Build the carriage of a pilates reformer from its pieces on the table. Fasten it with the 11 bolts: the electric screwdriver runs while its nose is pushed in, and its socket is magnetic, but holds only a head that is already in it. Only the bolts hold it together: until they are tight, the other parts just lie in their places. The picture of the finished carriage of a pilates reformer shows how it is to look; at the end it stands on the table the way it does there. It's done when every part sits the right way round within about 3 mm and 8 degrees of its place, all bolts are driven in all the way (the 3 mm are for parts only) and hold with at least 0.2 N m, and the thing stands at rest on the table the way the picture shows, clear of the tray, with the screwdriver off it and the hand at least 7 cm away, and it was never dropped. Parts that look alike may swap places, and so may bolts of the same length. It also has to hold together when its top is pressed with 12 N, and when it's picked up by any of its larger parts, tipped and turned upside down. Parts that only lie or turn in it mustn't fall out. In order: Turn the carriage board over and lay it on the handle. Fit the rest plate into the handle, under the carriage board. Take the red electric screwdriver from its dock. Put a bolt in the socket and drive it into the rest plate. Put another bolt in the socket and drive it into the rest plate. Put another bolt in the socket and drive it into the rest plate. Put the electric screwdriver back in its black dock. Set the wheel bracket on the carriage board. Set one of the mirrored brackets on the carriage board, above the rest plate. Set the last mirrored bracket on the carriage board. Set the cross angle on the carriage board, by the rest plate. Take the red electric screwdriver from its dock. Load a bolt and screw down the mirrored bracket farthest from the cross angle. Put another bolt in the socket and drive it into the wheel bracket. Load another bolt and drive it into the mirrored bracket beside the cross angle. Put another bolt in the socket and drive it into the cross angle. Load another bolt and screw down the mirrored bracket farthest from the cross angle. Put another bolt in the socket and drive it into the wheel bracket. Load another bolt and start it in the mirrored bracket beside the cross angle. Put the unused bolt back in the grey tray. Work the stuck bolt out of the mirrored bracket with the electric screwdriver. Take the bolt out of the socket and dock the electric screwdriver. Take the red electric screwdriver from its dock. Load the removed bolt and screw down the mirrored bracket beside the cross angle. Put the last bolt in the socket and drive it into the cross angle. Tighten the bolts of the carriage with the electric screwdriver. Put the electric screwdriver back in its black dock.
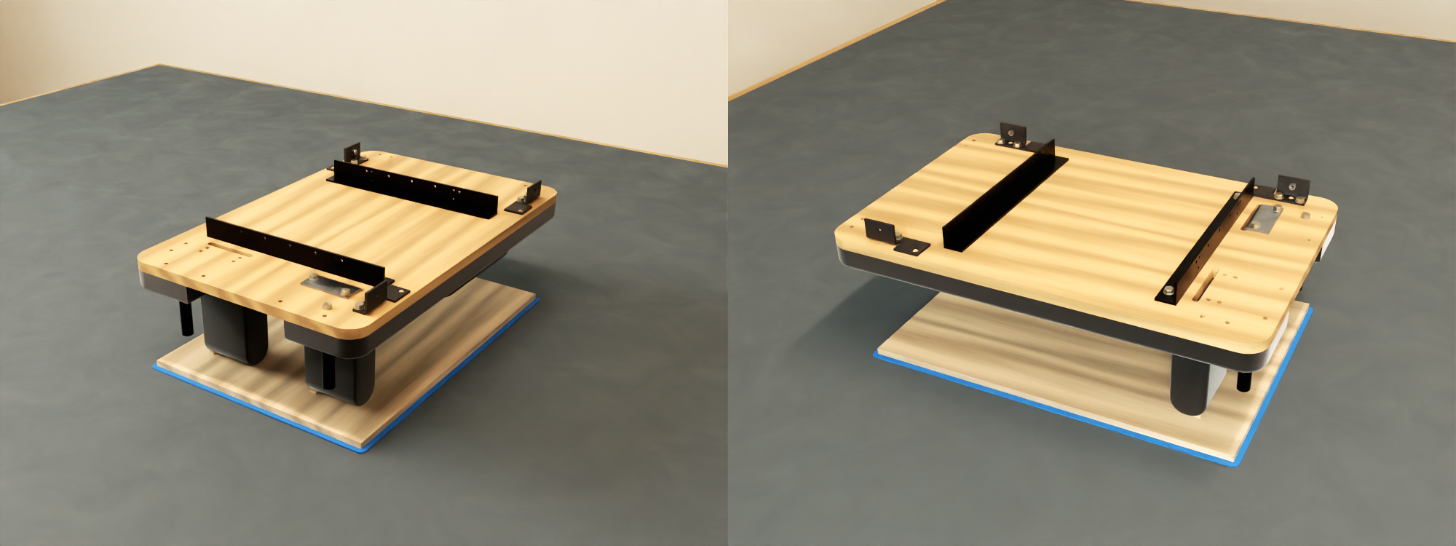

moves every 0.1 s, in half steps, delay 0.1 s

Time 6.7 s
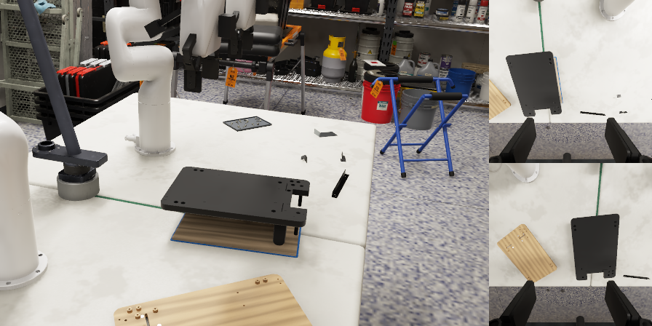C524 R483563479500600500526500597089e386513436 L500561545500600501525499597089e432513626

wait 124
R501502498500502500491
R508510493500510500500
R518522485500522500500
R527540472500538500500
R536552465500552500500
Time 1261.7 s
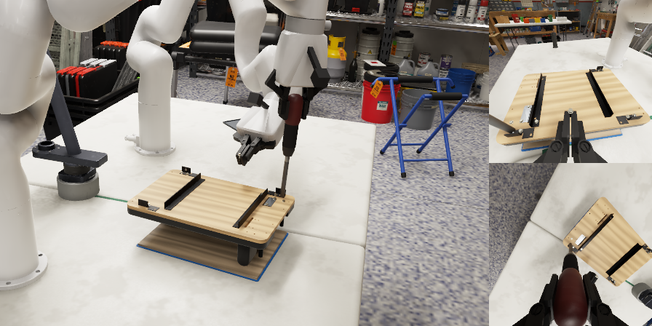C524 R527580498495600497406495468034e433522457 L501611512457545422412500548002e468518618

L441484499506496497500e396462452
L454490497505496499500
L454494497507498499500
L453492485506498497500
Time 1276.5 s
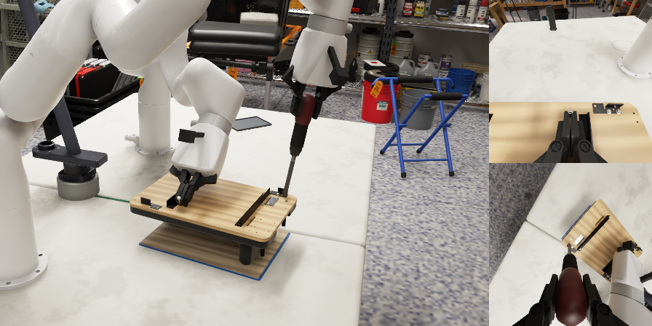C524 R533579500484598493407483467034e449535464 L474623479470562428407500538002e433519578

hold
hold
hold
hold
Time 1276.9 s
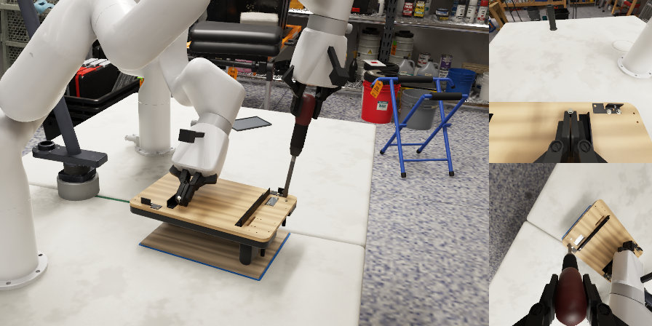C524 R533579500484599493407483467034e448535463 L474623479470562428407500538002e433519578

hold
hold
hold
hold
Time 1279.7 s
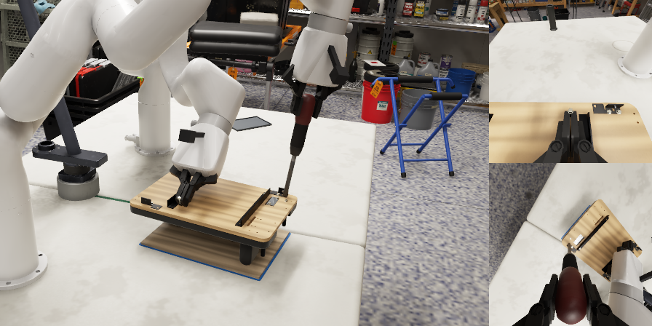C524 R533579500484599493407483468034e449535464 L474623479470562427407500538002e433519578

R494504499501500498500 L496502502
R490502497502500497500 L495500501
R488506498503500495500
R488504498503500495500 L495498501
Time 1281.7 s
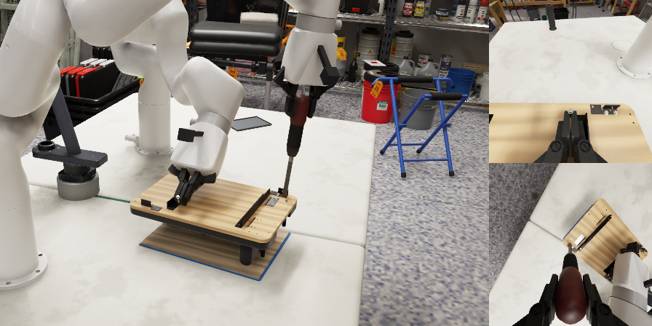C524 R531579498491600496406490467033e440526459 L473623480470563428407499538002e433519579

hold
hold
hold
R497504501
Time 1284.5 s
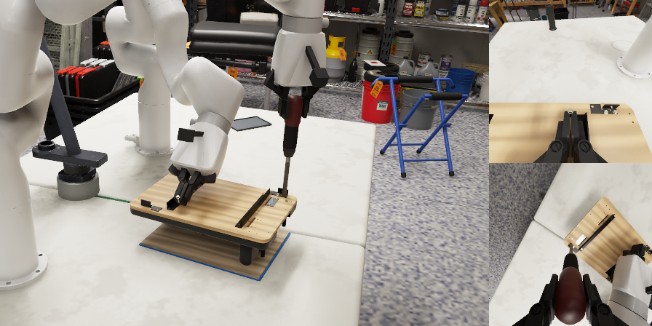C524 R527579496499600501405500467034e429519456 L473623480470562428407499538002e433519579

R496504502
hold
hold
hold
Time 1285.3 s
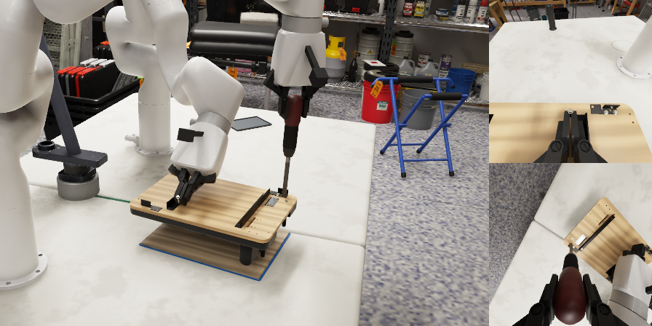C524 R527579496500600501405500467034e429519456 L473623480470563428407499538002e433519579

hold
hold
hold
hold
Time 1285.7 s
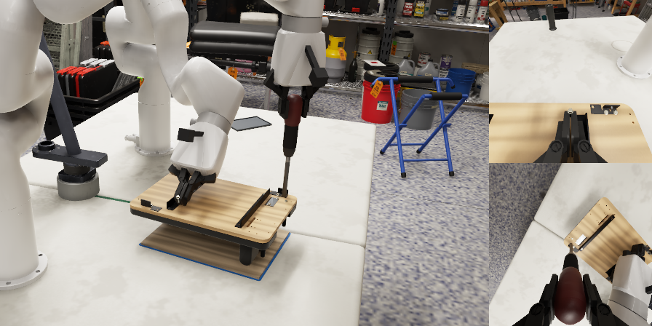C524 R527579496500600501405500467034e428519456 L473623480470563428407499538002e433519579

hold
hold
hold
hold
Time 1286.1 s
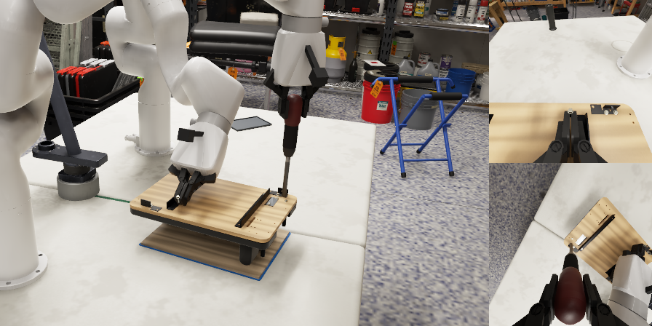C524 R527579496500600501405500467034e428519456 L473623480470563428407499538002e433519579

hold
hold
hold
hold
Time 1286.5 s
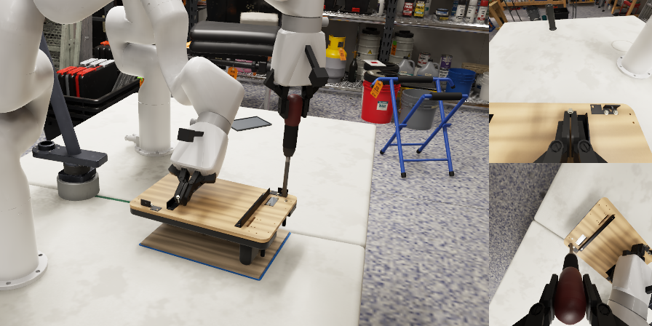C524 R527579496500600501405500467034e428519456 L473623480470563428407499538002e433519579

hold
hold
hold
hold
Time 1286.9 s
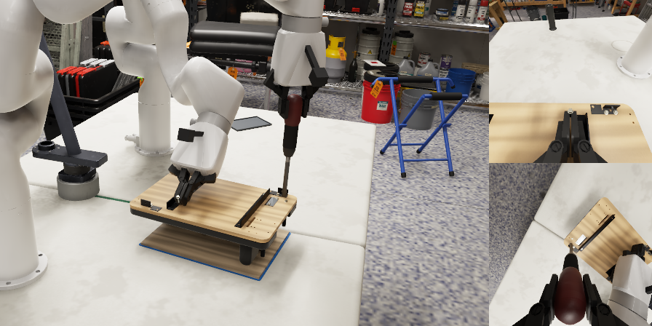C524 R527579496500600501405500467034e429519456 L473623480470563428407499538002e433519579

hold
hold
hold
hold
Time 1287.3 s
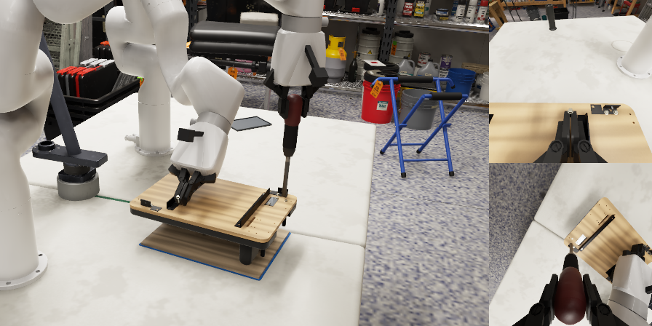C524 R527579496500600501405500467034e428519456 L473623480470563428407499538002e433519579

hold
hold
hold
hold
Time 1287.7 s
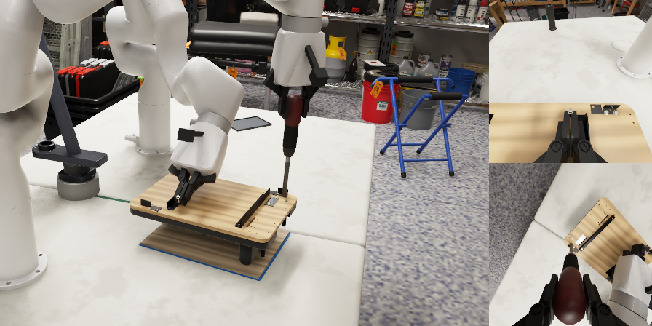C524 R527579496500600501405500467034e428519456 L473623480470563428407499538002e433519579

hold
hold
hold
hold
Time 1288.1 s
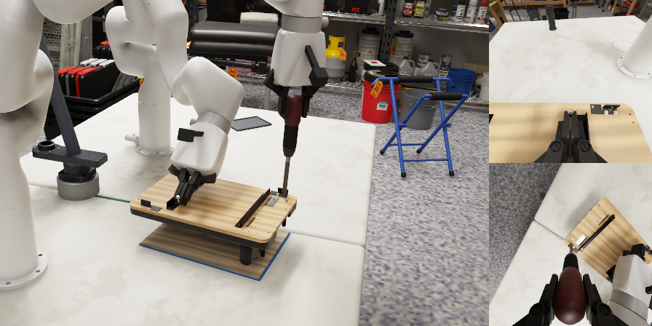C524 R527579496500600501405500467034e428519456 L473623480470563428407499538002e433519579

hold
hold
hold
hold
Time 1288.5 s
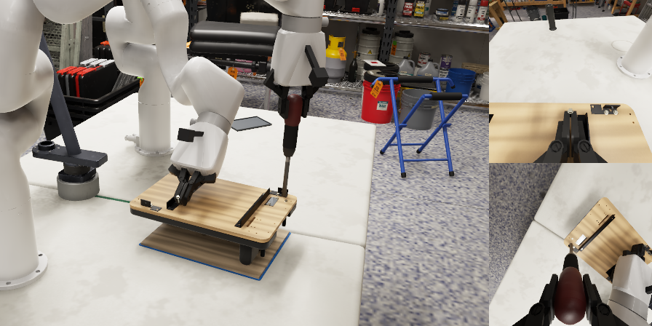C524 R527579496500600501405500467034e428519456 L473623480470563428407499538002e433519579

hold
hold
hold
hold
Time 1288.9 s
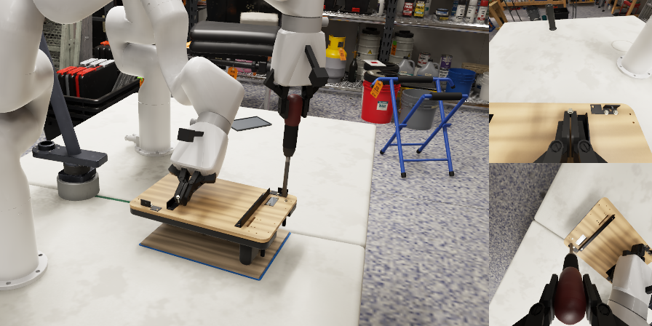C524 R527579496500600501405500467034e428519456 L473623480470563428407499538002e433519579

hold
hold
hold
R498502503
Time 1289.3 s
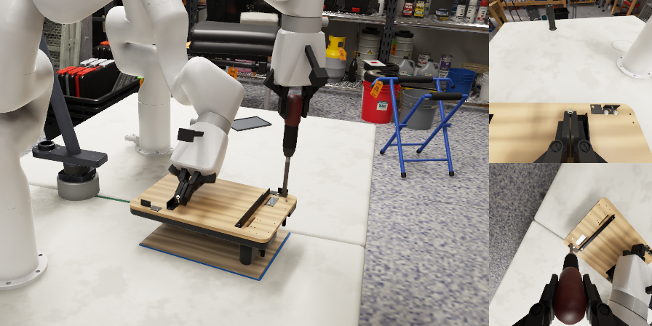C524 R527579496500600501405500467034e428519456 L473623480470563428407499538002e433519579

R500500504498498499500 L500502500
R499498506497498501500
R499498506497500501500 L500504500
R501496505497500501500
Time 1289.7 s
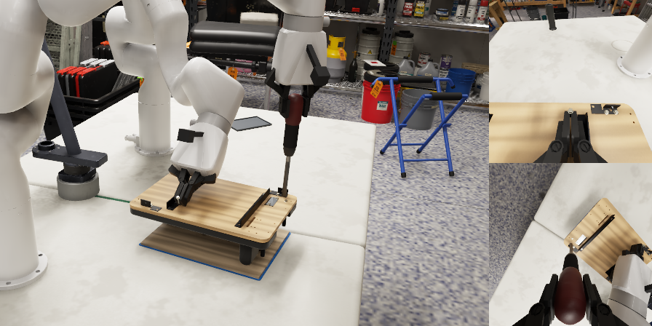C524 R527578497499600500406498467034e430520456 L473623479470562428407499538002e433519578

R501494505496500502500 L502502501
hold
R498494503
R496494502498500499515
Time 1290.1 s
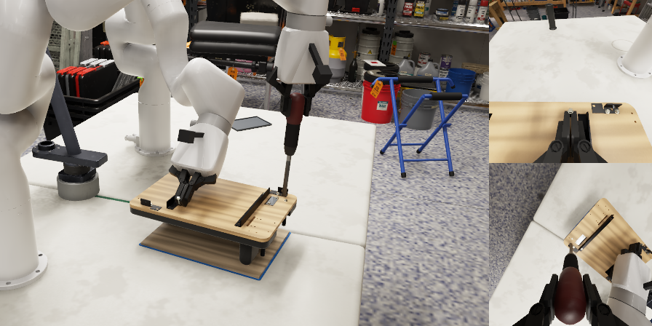C524 R528578497497600498406497467034e432521457 L474623480470562428407499538002e433519578

R496498502498500499508
hold
R499496502
hold
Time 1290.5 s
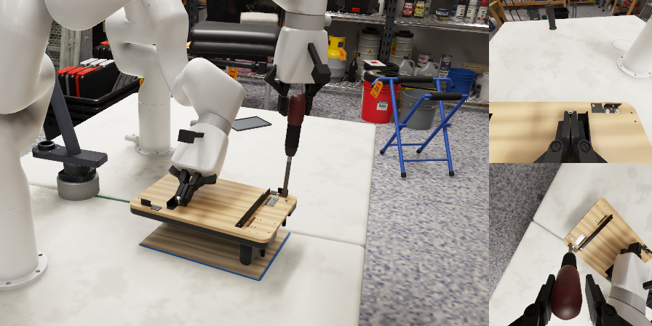C524 R528578498497600498406497467042e432521457 L474623480470563428407499538002e433519578

hold
hold
hold
R500502500
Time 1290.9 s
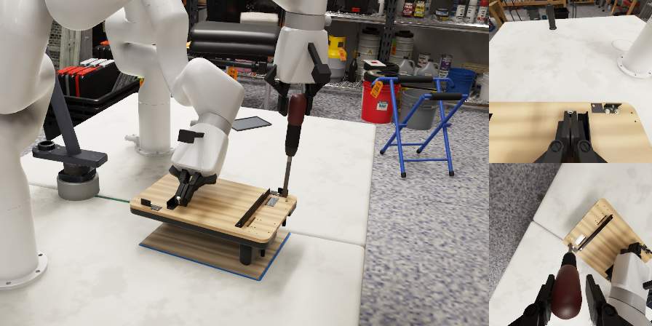C524 R528578498497600498406497467042e432521457 L474623480470563428407499538002e433519578

R498506499
R498510499
R498514499
R500516500
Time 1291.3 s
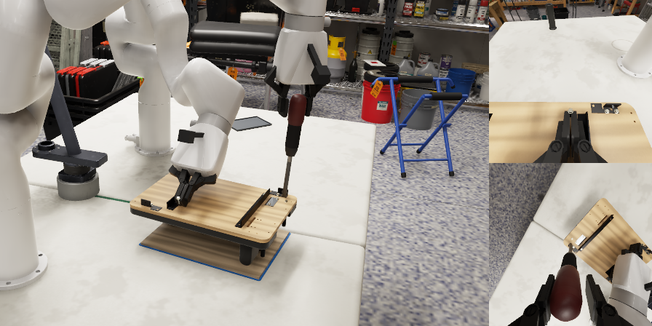C524 R528580498498600498406497467042e432521457 L474623480470563428407499538002e433519578

R501514498
R501510498
R498506499
hold
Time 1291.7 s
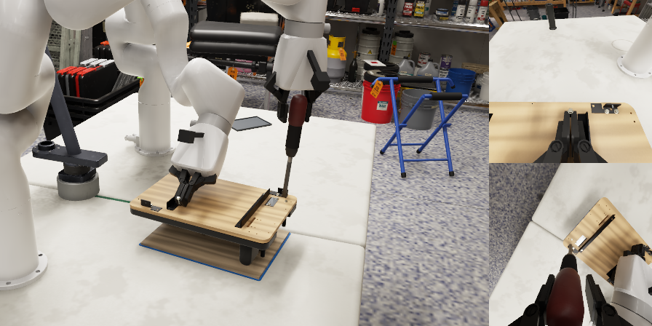C524 R528582497497600498406497467042e432521457 L474623480470563428407499538002e433519578

hold
hold
R500498500500500500460
R500498500500500500460
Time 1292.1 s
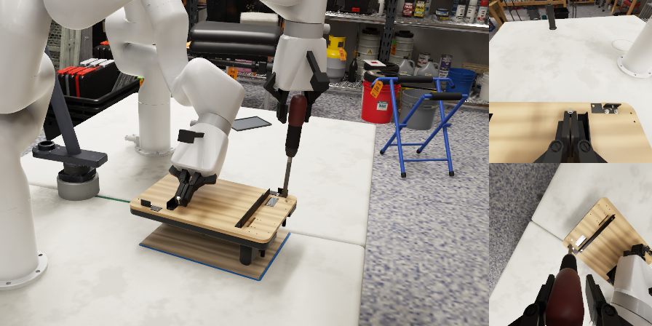C524 R527582497497600498406497467042e432521457 L474623480470563428407499538002e433519578

R502498501500500500460
hold
R498502499500500500465
hold
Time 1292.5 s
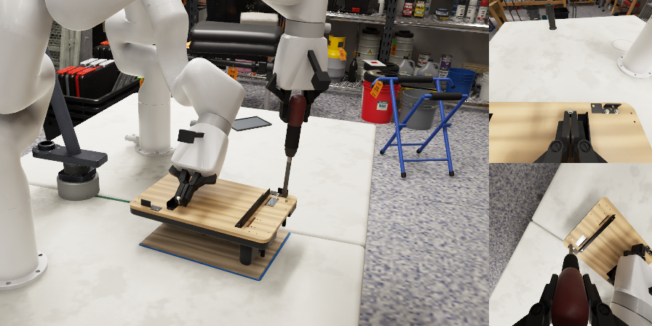C524 R528581498497600498406497467034e432521457 L474623480470563428407499538002e433519578

hold
hold
R498502499500500500500
hold
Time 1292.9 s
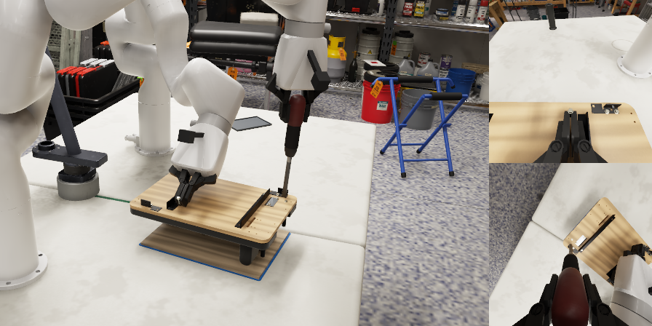C524 R528581498497600498406497467034e432521457 L474623480470563428407499538002e433519578

hold
hold
hold
hold
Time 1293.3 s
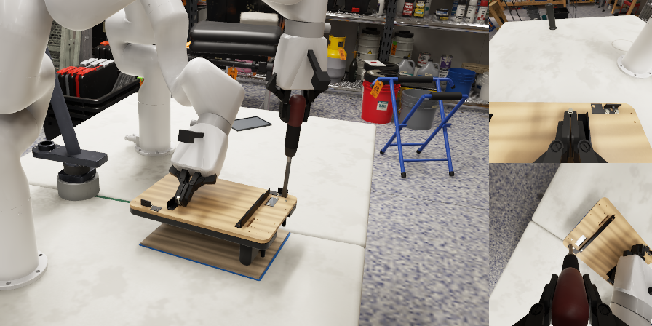C524 R528581498497600498406496467034e432521457 L474623480470563428407499538002e433519578

hold
hold
hold
hold
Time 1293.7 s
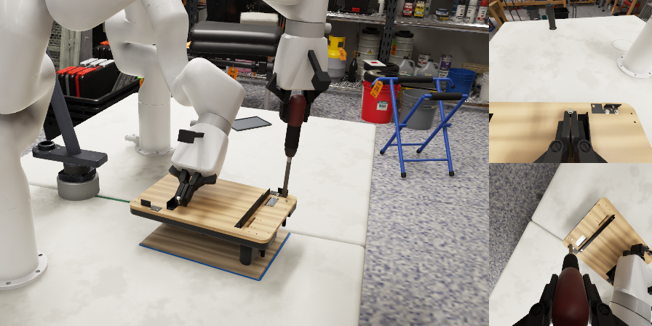C524 R528581498497600498406496467034e432521457 L474623480470563428407499538002e433519578

hold
hold
hold
hold
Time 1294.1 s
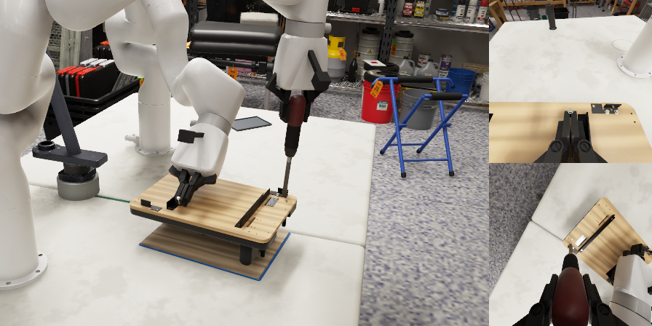C524 R528581498497600498406496467033e432521457 L474623480470563428407499538002e433519578

hold
hold
hold
R497502501
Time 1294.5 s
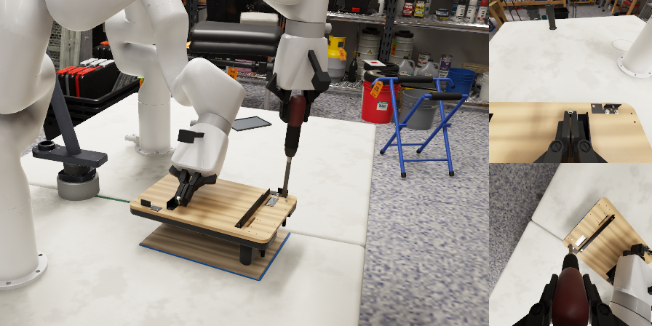C524 R528581498497600498406496467034e432521457 L474623480470563428407499538002e433519578

hold
hold
hold
hold
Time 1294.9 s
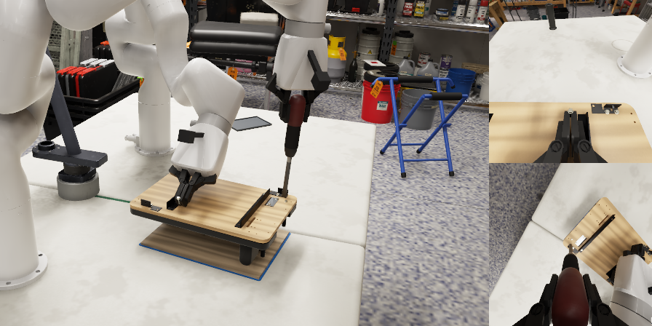C524 R528581498497600498406496467034e432521457 L474623480470563428407499538002e433519578

hold
hold
hold
R498500499
